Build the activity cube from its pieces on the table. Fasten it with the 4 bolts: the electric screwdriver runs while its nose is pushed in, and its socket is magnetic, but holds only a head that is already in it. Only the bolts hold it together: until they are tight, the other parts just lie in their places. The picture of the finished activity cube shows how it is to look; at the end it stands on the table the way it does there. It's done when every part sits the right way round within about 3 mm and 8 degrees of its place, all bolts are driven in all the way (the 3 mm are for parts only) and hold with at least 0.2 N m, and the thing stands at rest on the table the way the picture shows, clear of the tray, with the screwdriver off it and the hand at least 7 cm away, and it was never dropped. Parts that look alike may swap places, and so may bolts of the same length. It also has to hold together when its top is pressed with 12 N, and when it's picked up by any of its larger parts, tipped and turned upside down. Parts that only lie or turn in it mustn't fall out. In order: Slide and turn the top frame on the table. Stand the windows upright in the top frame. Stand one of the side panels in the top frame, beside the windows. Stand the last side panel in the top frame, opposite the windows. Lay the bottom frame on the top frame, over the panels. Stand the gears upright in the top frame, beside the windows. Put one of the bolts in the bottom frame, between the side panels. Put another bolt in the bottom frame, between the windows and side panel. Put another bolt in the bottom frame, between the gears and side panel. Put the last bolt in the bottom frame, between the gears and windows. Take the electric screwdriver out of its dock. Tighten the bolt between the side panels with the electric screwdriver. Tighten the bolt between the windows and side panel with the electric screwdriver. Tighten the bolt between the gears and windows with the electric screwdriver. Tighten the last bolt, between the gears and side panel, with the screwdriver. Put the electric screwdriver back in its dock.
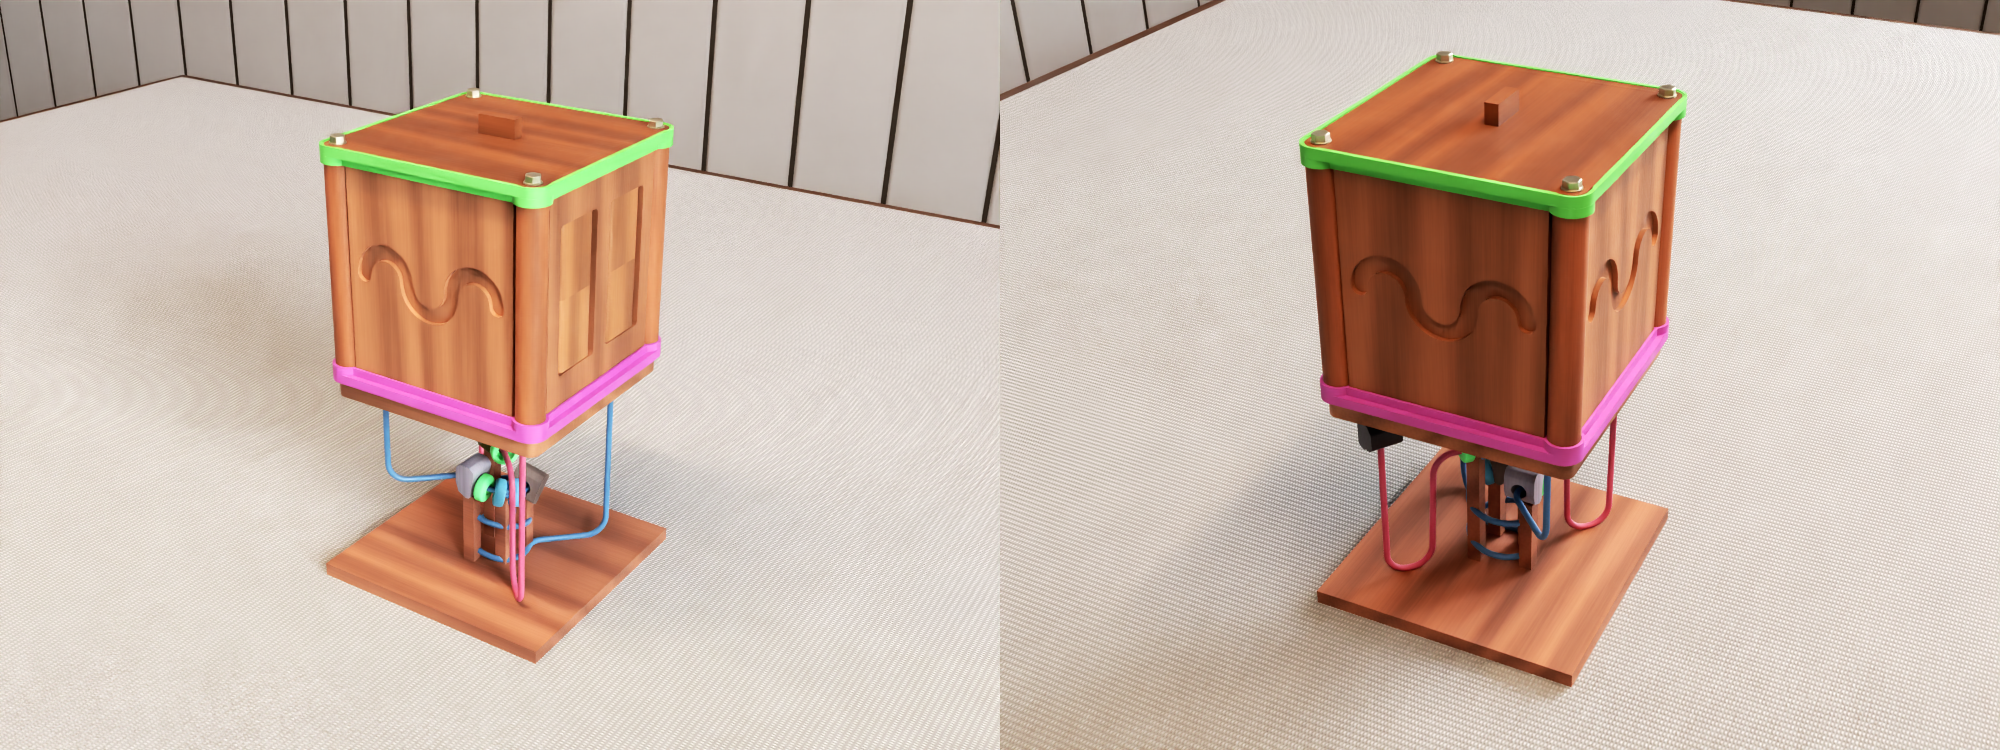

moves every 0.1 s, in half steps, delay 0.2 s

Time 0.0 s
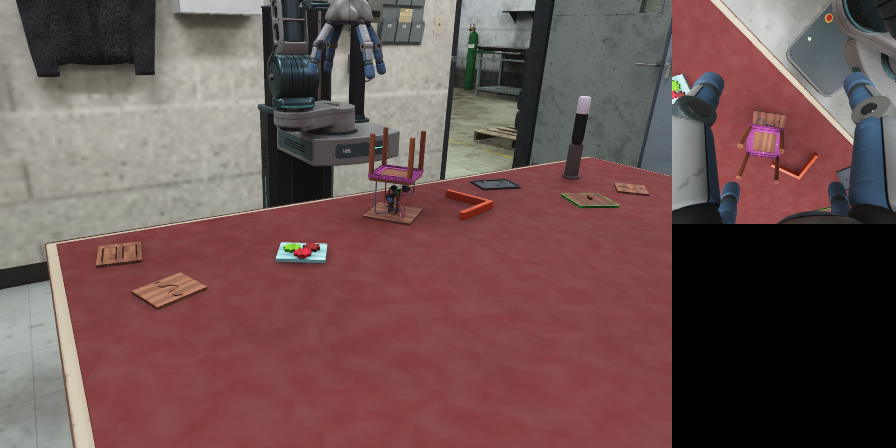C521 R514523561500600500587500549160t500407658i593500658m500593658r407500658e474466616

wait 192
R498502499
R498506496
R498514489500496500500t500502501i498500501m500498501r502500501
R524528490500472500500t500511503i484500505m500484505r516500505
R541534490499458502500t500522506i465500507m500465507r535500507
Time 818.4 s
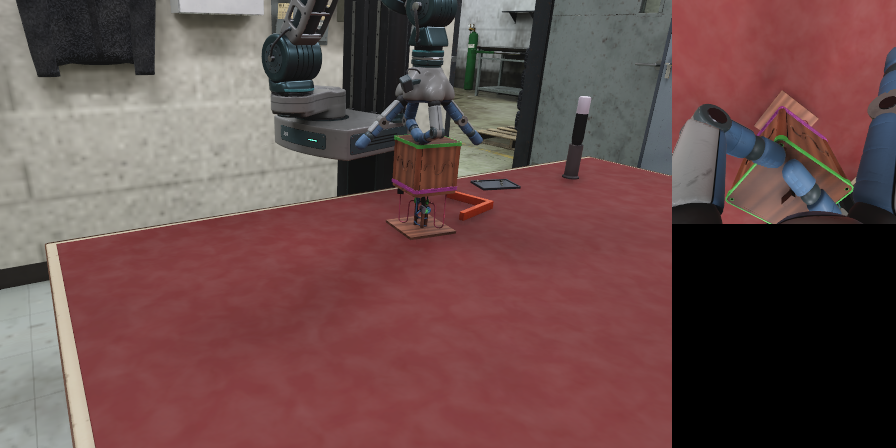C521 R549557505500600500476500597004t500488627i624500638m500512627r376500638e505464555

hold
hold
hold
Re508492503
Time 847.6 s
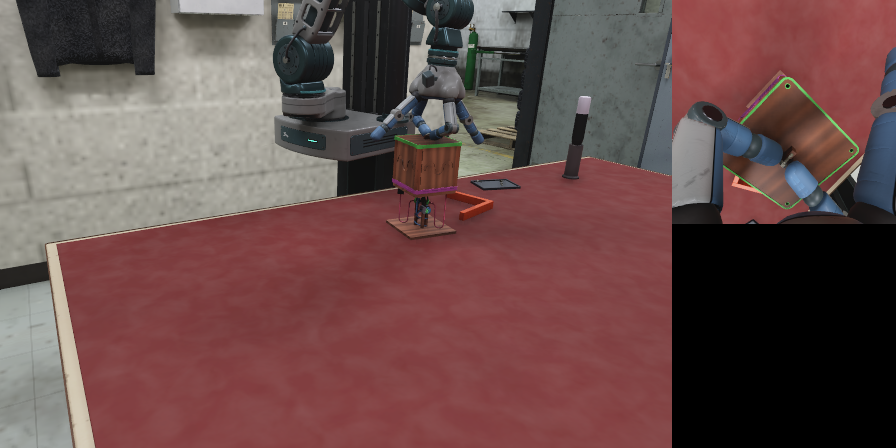C521 R556557517492600497463500593011t500485628i624500638m500515627r376500638e511460561

R498500499501500498500
hold
hold
hold
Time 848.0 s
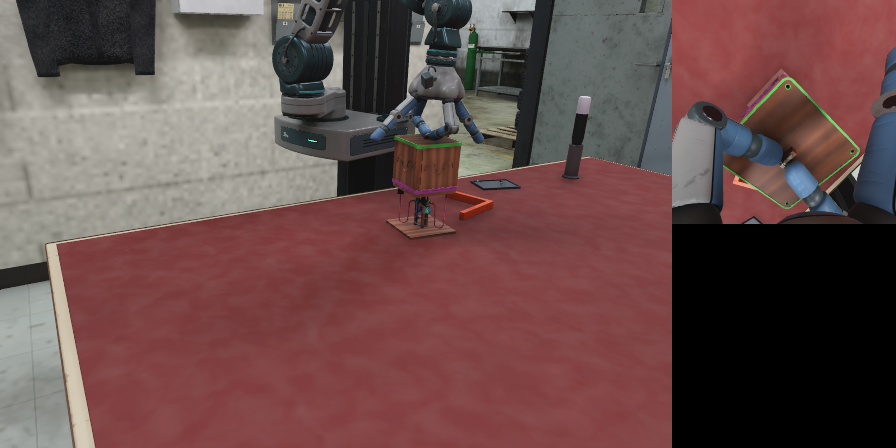C521 R556557517494600498463500593011t500485628i624500638m500515627r376500638e511460561

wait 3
Rt500501499m500499499
Ri496500504m500498499r502500502
Rt500501499i494500505r504500504
Ri493500506r505500504
Rt500501500i494500504r504500503
Ri494500505r503500503
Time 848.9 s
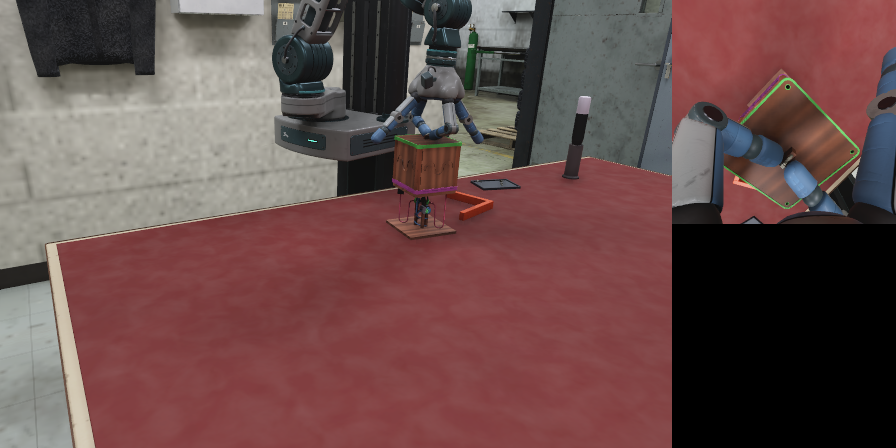C521 R556557517494600498463500593009t500486627i622500640m500514627r377500639e510460561

Ri495500504m500499500r506500505
hold
Rt500501500i499500500r501500501
Rr498500498
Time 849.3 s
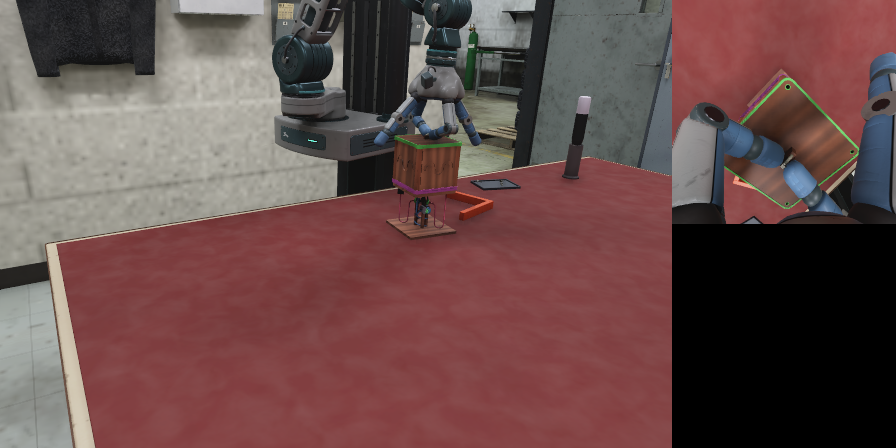C521 R556557517494600498463500593007t500487627i614500647m500513626r383500644e510460561

Ri499500500
Ri499500501m500499500
hold
hold
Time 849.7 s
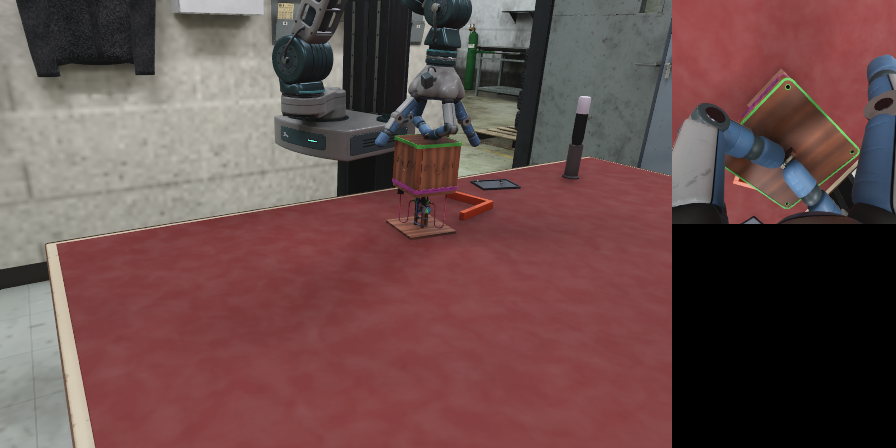C521 R556557517494600498463500593006t500487627i612500647m500512626r384500645e510460561

Rt500501500
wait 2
Rm500499499
hold
R500496500
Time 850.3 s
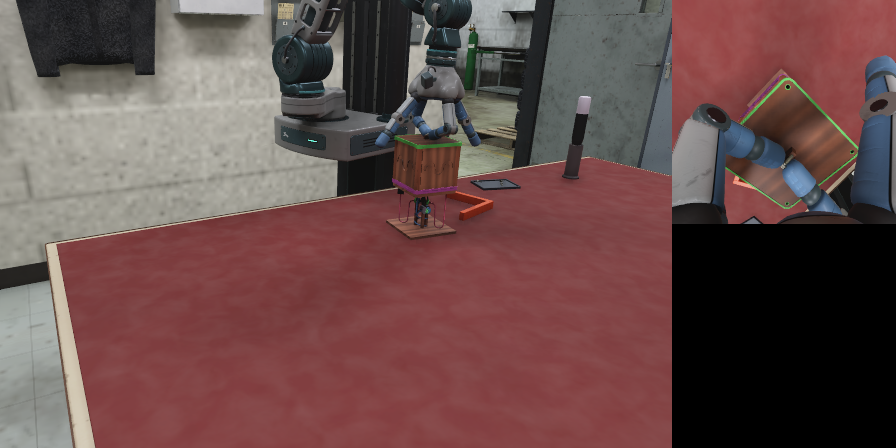C521 R556557517494600498463500593005t500488627i612500648m500512627r384500645e510460561

R500492500
R500488500
R500484500501500498500
R498480499503502492500
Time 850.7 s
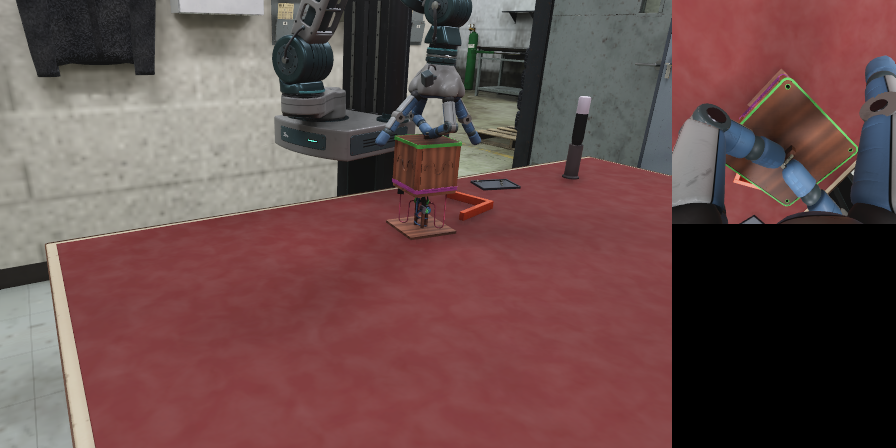C521 R556556517494600498463500593005t500488627i612500648m500512626r384500645e510460561

R496478495504502488500
R496478492506502485500
R497480490505502482500
R495482489507502480500
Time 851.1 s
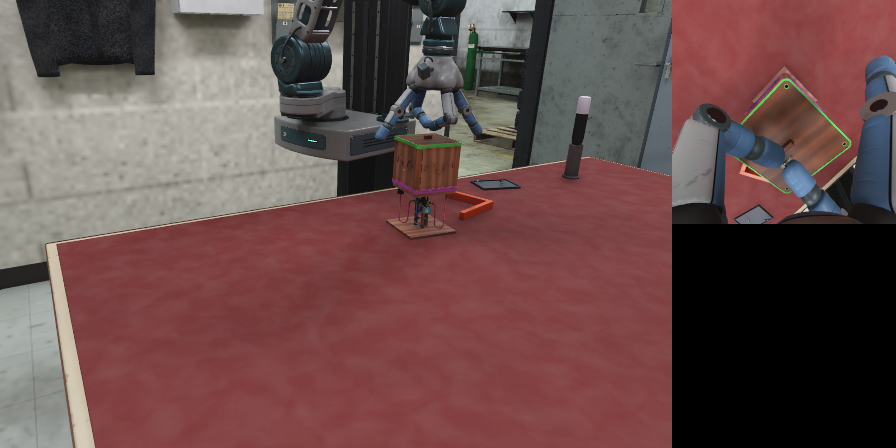C521 R556552516500600500464500593005t500488627i612500648m500512626r384500645e507459562

R495484487508502479500
R494486484508502479500
R495490482508504479500
R495492482507504476500
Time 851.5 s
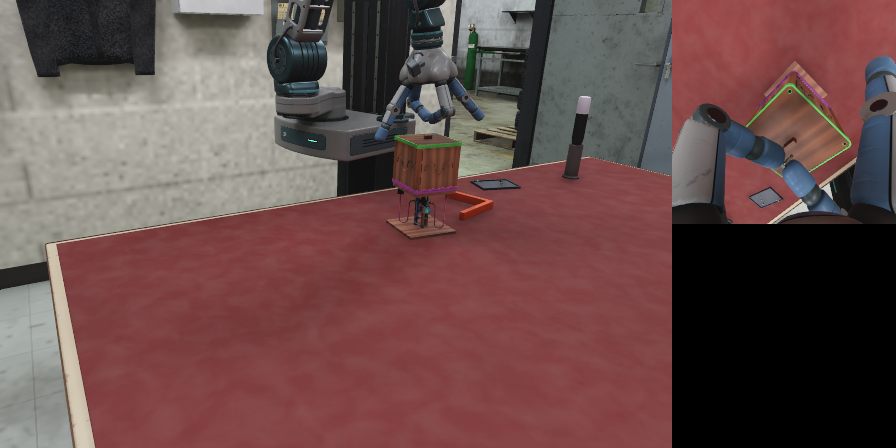C521 R555548514514599504466501594005t500488627i612500648m500512626r384500645e500458561

R494496481508502474500
R494500481508502474500
R493506478510502475500
R494510481511502474500
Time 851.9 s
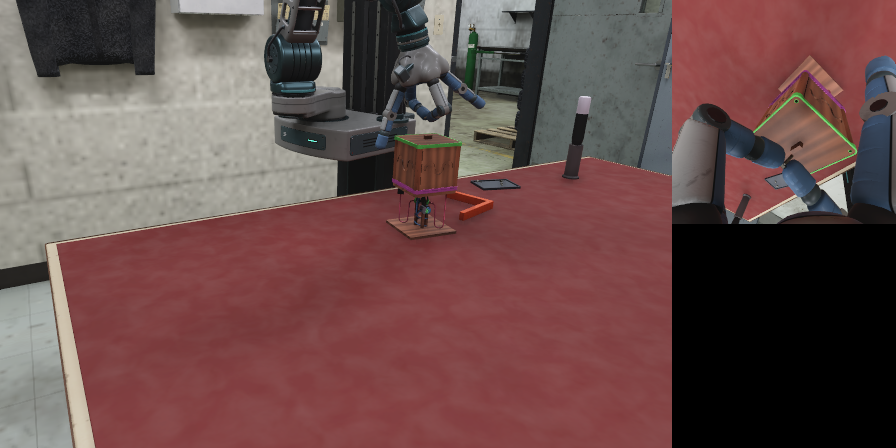C521 R555546511529595508468502595005t500488627i612500648m500512626r383500645e495459557

R494516481510504473500
R494520481510504473500
R494524484511502474500
R496526488510502475500
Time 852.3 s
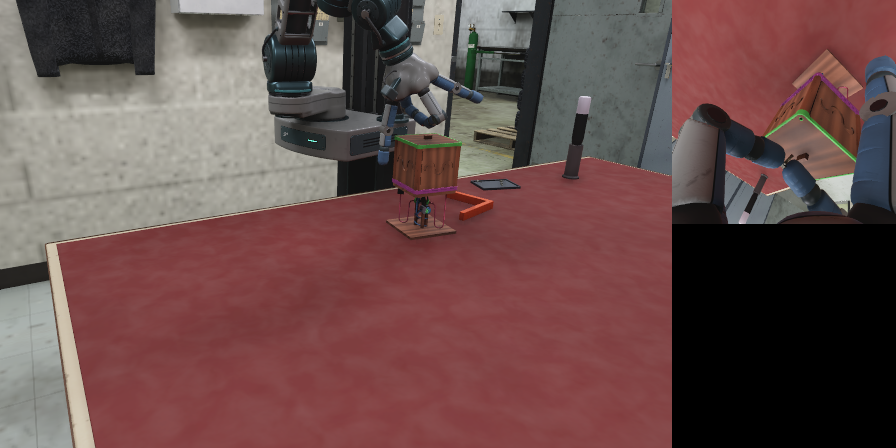C521 R554548507547587514470501595005t500488627i612500648m500512626r383500645e490463550

R496524492507502480500
R496516495505502486500
R498510496504502491500
hold
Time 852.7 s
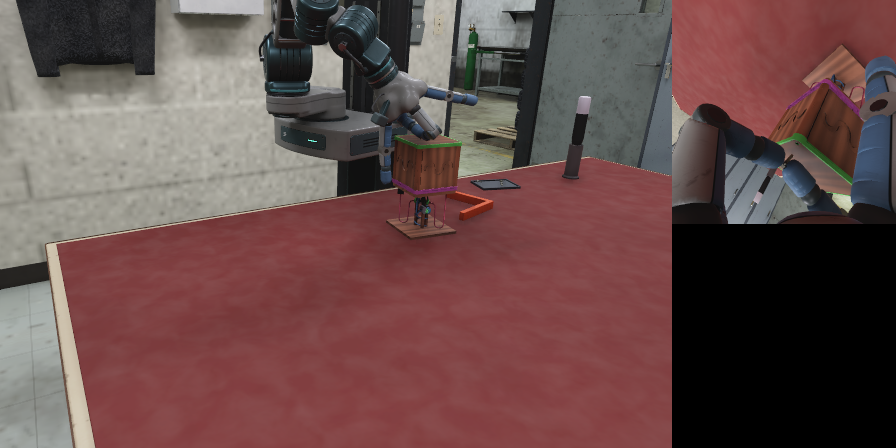C521 R554553504561577518471500596005t500488627i612500648m500512626r383500645e487469542

hold
hold
hold
hold
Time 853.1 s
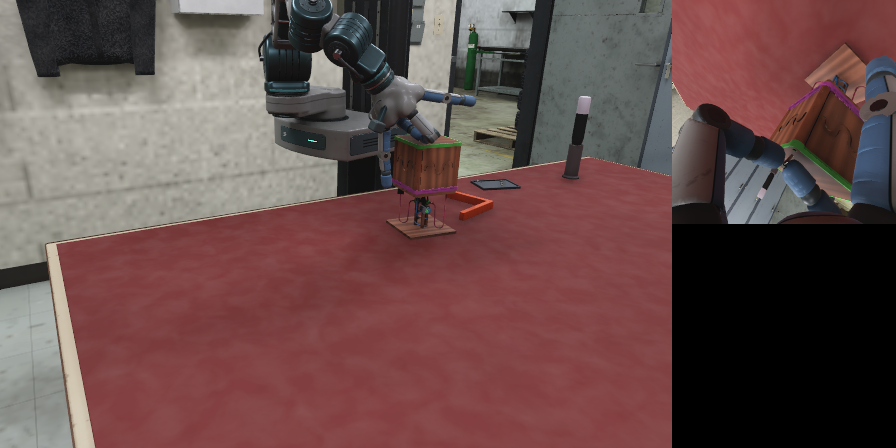C521 R553554503564574519472500596005t500488627i612500648m500512626r383500645e486470540

hold
hold
hold
hold
hold
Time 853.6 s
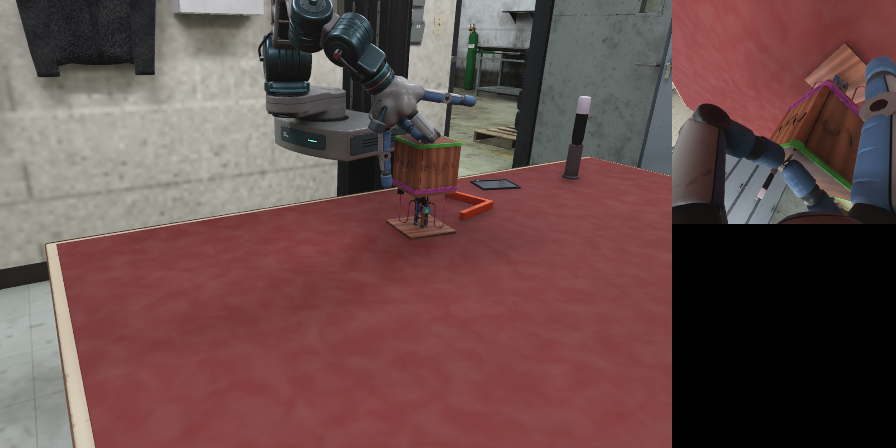C521 R553554503564574519472500596005t500488627i612500648m500512626r383500645e486470540

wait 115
R500498500
R500494500500504497500
R500494500501506496500
R499494502500510493500
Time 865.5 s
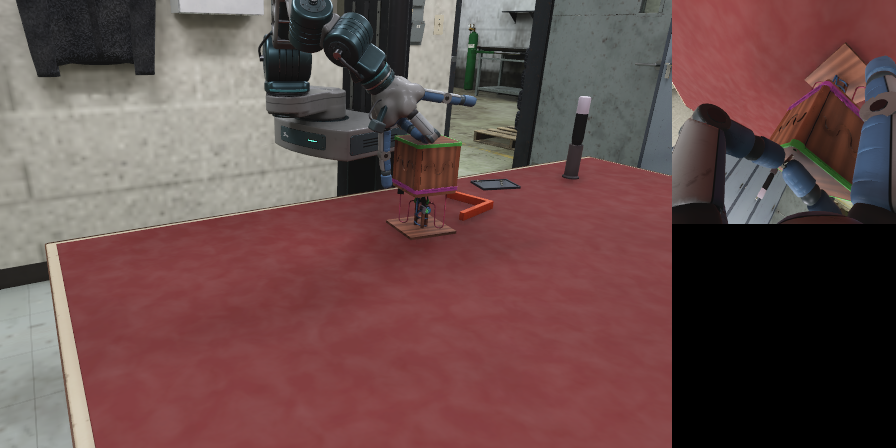C521 R553554503564574519472500596005t500488627i612500648m500512626r383500645e486470540

R498494499501512491500
R498494499501514488500
R501496498501514488500
R500496500501514488500
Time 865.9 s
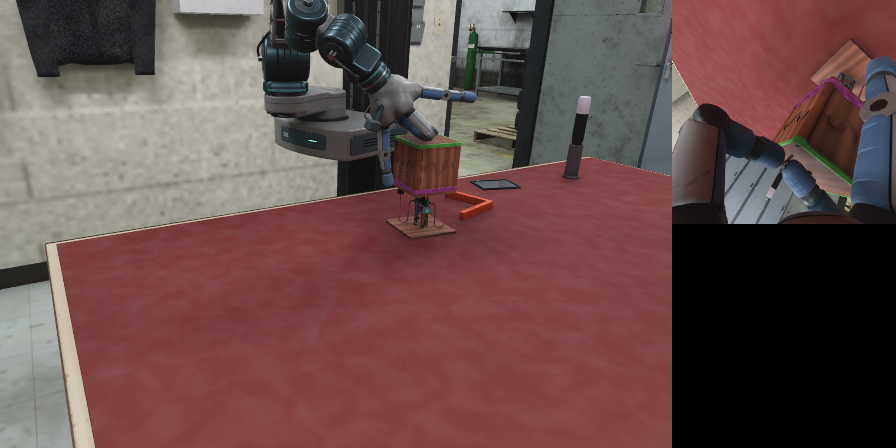C521 R554553503569571515478501598005t500488627i612500648m500512626r383500645e484469542

R500494500501514488500
R498494499502514487500
R498496499504514488500
R500496500504512488500
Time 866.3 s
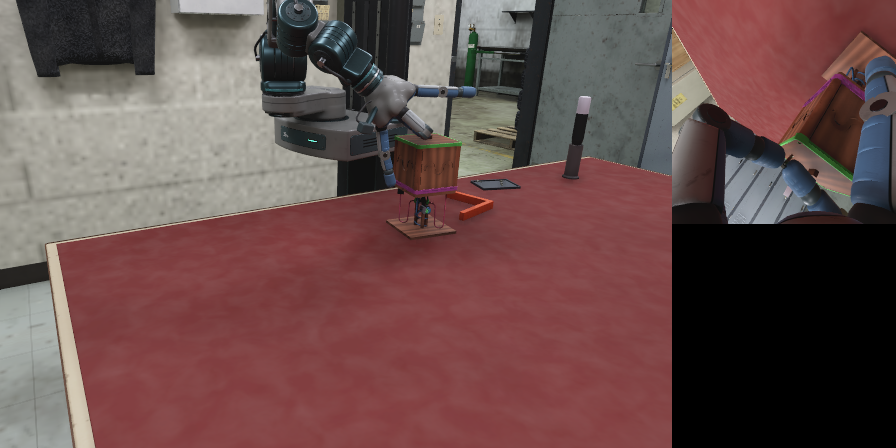C521 R554552503576565508489501599005t500488627i612500648m500512626r383500645e481468544

R500496500502510490500
R498498499501508491500
R500498500502506494500
hold
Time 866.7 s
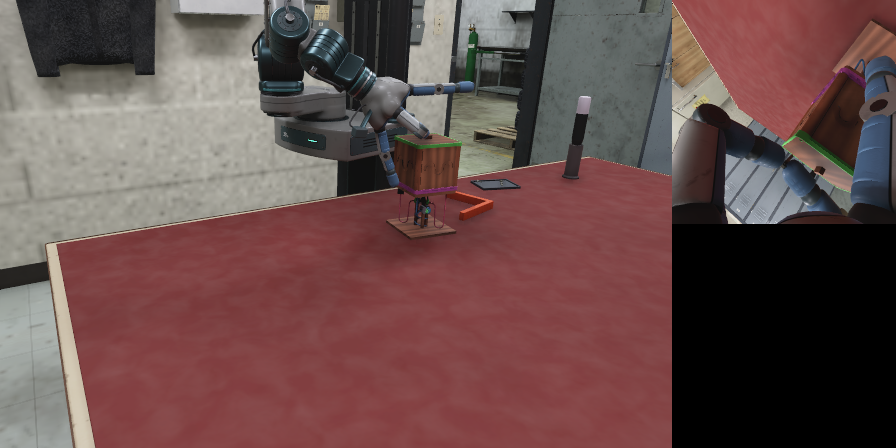C521 R554551502582558502498500600005t500488627i612500648m500512626r383500645e479469544

hold
hold
hold
Re494506505
hold
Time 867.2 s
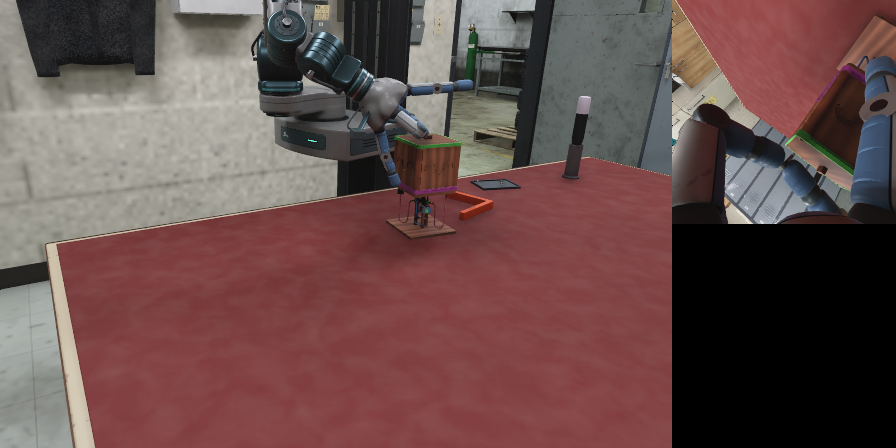C521 R554550502583556500501499600005t500488627i612500648m500512626r383500645e478469544

hold
R500500497498500499500
hold
hold
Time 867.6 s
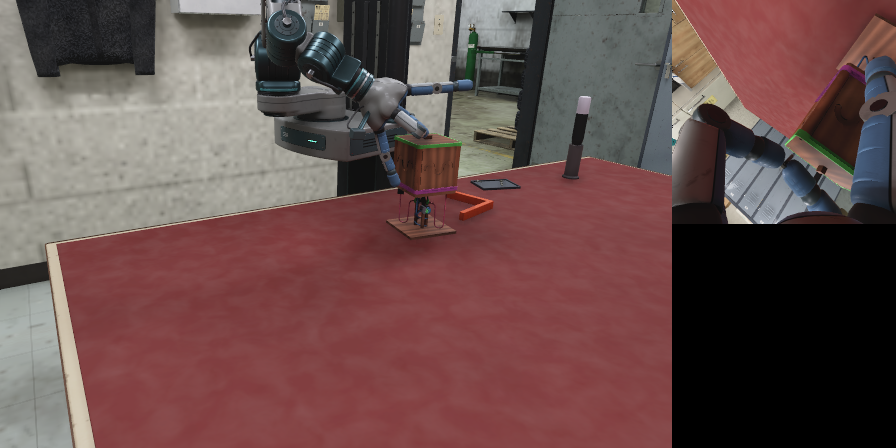C521 R554550502583556500501499600005t500488627i612500648m500512626r383500645e477470545

R499498502
hold
hold
hold
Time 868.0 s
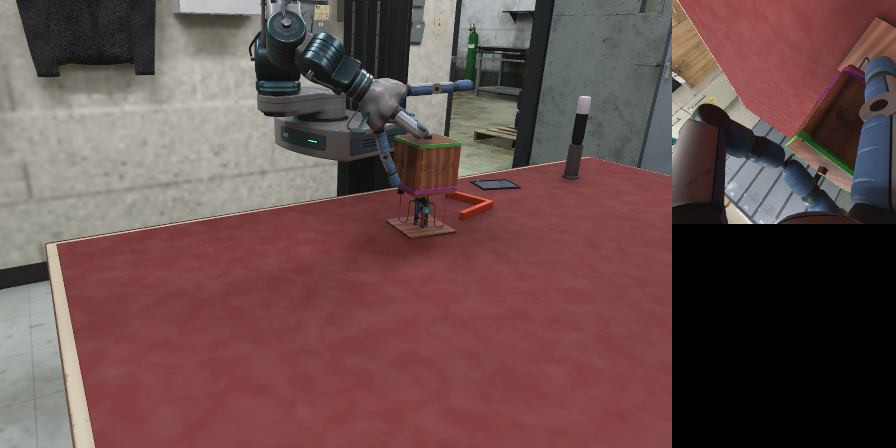C521 R554550502583555500501500600005t500488627i612500648m500512626r383500645e477470545

hold
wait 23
R500502500500502500500
R501504498501504498500
R500504497
